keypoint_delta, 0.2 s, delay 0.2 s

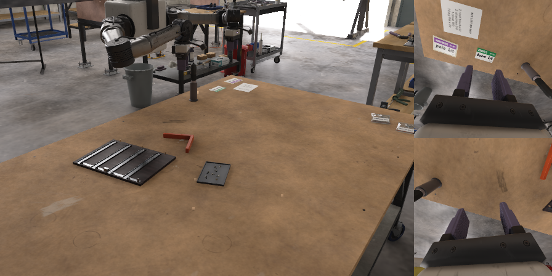R -104 457 1741, 1 100 0, -9 0 -100, 62. L 149 455 2149, 1 100 0, -49 0 -87, 40. Base. Camera 705, 1 43 90, 100 -2 0

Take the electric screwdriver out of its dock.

R517500593470500497532500503 L500500500499501500499501500
